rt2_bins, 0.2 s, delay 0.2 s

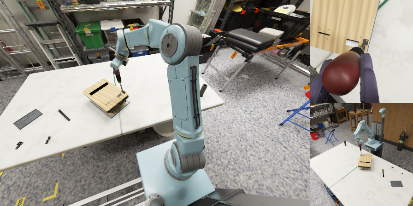R 628 185 302, 24 42 -88, 84 -54 -3, 34. Base. Camera 11 159 674, 59 -21 -78, -34 -94 0

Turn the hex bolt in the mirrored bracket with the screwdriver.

0 128 128 128 128 128 128 164 128 128 128
